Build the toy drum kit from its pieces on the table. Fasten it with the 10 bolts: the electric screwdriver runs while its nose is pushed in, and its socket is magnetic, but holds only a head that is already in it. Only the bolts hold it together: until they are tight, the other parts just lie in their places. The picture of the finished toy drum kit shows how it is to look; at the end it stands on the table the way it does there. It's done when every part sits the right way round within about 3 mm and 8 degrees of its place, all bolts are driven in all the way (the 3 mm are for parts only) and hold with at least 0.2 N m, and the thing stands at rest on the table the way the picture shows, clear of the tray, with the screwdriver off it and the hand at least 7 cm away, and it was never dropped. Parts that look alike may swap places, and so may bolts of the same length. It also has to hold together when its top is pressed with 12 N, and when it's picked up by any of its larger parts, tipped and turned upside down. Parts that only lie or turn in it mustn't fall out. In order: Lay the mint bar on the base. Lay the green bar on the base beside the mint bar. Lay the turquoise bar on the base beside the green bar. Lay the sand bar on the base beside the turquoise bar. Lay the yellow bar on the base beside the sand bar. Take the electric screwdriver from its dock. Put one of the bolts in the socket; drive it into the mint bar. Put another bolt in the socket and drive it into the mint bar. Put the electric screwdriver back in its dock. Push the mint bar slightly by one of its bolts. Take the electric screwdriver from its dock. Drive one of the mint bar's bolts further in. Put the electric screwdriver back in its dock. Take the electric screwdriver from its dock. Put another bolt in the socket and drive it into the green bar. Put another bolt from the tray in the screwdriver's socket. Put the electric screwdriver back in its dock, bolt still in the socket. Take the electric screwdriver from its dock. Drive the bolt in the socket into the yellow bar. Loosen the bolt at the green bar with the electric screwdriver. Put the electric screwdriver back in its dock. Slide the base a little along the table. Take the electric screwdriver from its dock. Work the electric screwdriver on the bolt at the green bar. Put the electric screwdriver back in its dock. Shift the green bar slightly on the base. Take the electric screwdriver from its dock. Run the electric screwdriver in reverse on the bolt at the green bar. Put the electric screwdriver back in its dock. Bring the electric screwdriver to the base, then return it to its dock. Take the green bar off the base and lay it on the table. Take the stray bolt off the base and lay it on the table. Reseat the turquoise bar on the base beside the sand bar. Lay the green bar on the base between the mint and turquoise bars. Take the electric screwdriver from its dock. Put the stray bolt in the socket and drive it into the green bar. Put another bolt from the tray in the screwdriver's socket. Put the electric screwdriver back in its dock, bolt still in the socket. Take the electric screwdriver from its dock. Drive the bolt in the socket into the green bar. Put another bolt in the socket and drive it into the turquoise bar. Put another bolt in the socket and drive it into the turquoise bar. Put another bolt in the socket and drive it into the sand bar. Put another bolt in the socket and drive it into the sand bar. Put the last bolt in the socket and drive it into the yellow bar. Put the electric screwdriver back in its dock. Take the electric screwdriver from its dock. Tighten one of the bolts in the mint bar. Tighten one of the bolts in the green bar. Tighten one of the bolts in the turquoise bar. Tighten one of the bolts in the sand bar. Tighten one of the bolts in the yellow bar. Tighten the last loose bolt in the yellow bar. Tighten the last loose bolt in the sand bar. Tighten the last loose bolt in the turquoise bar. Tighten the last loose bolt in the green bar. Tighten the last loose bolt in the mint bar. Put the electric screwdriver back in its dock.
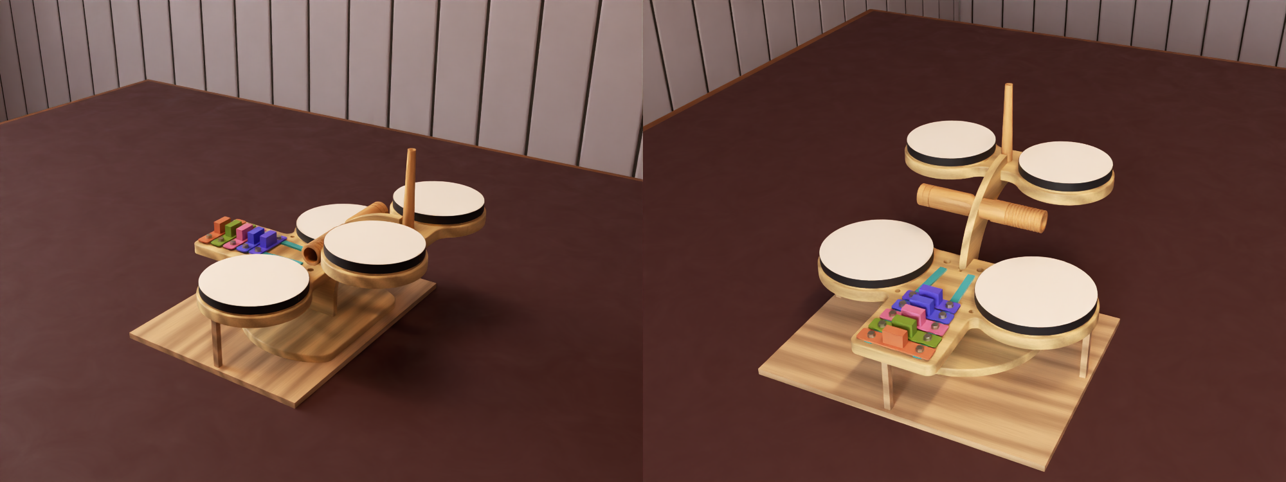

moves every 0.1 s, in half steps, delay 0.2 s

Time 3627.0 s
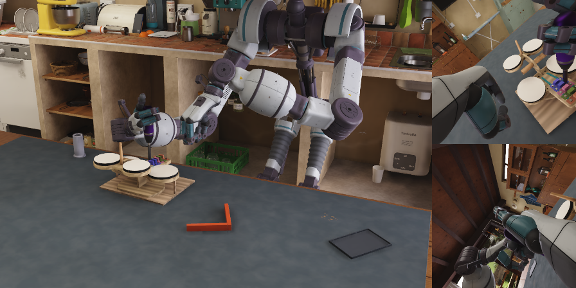C521 R456630664593464493486483402000t589615598i531547596m507538577e482679777 L481652639500600500562500579000t524456634i527428635m509446593e606638662

hold
hold
R497510501
R498510499
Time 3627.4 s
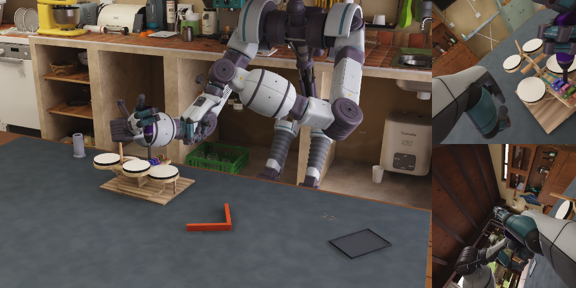C521 R456630664593464493486483402000t589615598i531547596m507538577e482679777 L481652640500600500562500579000t524456634i527428635m509446593e606638662

R493512501
hold
hold
hold
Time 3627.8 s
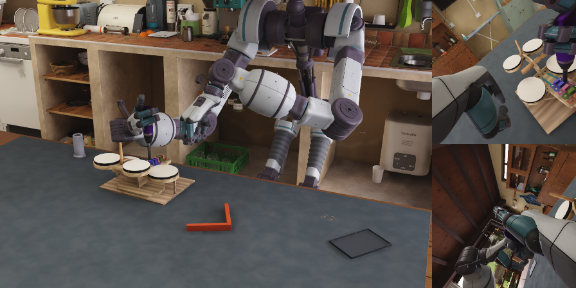C521 R456630664593464493486483402000t589615598i531547596m507538577e482679777 L481652640500600500562500579000t524456634i527428635m509446593e606638662

hold
hold
Ri500500494
hold
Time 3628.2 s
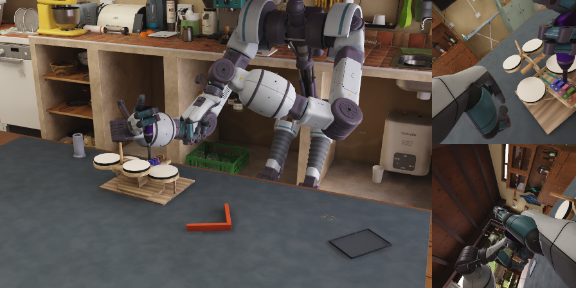C521 R456631664593464493486483402000t589615598i531547595m507538576e482679777 L481652640500600500562500579000t524456634i527428635m509446593e606638662

R496510498
hold
R498506499
R497500501
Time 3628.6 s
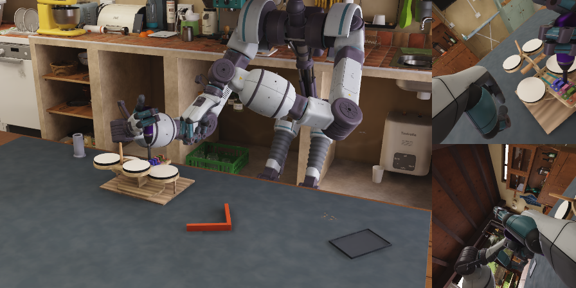C521 R456631664593463492485483403000t589615598i531547596m507538577e482680777 L481652640500600500562500579000t524456634i527428635m509446593e606638662

R496498498501502498500
R496498498501506498500
R498498499501504498500
R498498504501492498500
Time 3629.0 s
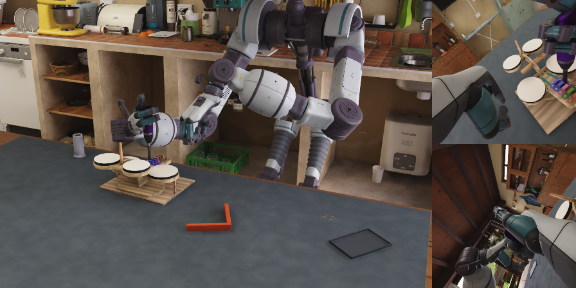C521 R456630664592463491483483403000t589615598i531547596m507538577e483680778 L481652639500600500562500579000t524456634i527428635m509446593e606638662

hold
R499498497502506501500
R500498496
R499496502499496502500
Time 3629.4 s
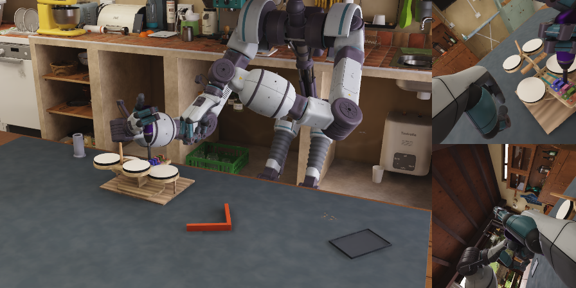C521 R456629664592462493486483402000t589615598i531547596m507538577e483680777 L481652639500600500562500579000t524456634i527428635m509446593e606638662

hold
R499494497501500503500
R503494499501506503500
R504490502
